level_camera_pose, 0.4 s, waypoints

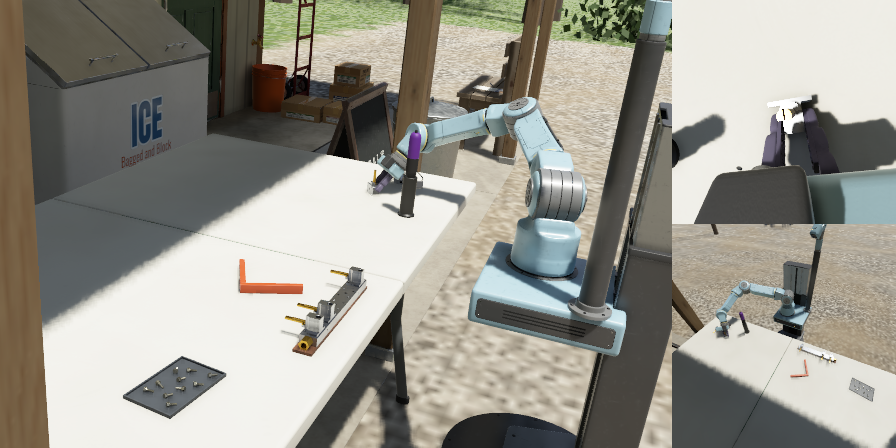R 187 698 2147, -58 79 -21, -33 1 94, 19. Base. Camera 720, 3 36 93, 100 -9 0
R547675787442579479467501594019 B500500500

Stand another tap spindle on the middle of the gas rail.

R543640767463591483475508596000
